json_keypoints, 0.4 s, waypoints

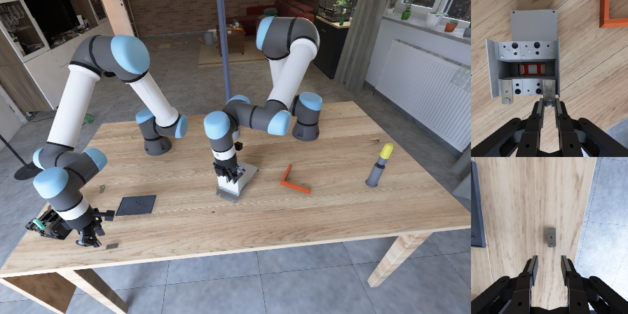R 646 -509 70, 2 0 -100, 100 9 2, 37. L 488 -25 136, -14 10 -98, 58 81 0, 16. Camera 1102 -23 760, -76 2 -65, 8 100 -6
{"right": {"points": [644.0, -508.8, 190.1, 617.7, -511.2, 69.7, 674.3, -506.2, 70.6]}, "left": {"points": [505.3, -37.6, 254.1, 498.5, -10.6, 136.0, 477.3, -40.0, 136.0]}}

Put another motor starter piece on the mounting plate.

{"left": {"points": [506.3, -36.7, 245.3, 494.7, -16.4, 127.2, 483.1, -32.7, 127.2]}}
